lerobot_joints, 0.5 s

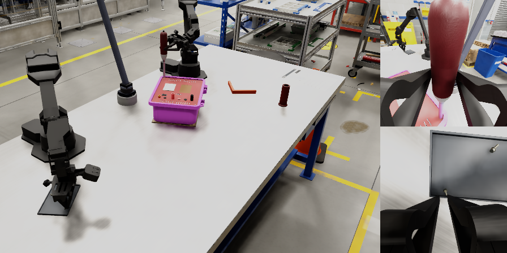R joints -34 15 110 0 55 -75, 376 -687 29, 1 0 -100, -65 76 -1, 12. L joints 46 -34 143 85 59 73, 111 162 262, -31 -92 -24, -94 33 -4, 35. Camera 1162 -1195 852, -47 72 -52, 83 56 3
{"right_j1.pos": -34.5, "right_j2.pos": 14.7, "right_j3.pos": 109.9, "right_j4.pos": 0.1, "right_j5.pos": 54.8, "right_j6.pos": -75.0, "right_grip.pos": 18, "left_j1.pos": 46.5, "left_j2.pos": -33.8, "left_j3.pos": 143.2, "left_j4.pos": 84.8, "left_j5.pos": 59.3, "left_j6.pos": 72.9, "left_grip.pos": 52}

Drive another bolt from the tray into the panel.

{"right_j1.pos": -34.5, "right_j2.pos": 14.7, "right_j3.pos": 109.9, "right_j4.pos": 0.1, "right_j5.pos": 54.8, "right_j6.pos": -75.0, "right_grip.pos": 18, "left_j1.pos": 46.5, "left_j2.pos": -34.0, "left_j3.pos": 143.4, "left_j4.pos": 85.1, "left_j5.pos": 59.1, "left_j6.pos": 72.9, "left_grip.pos": 37}
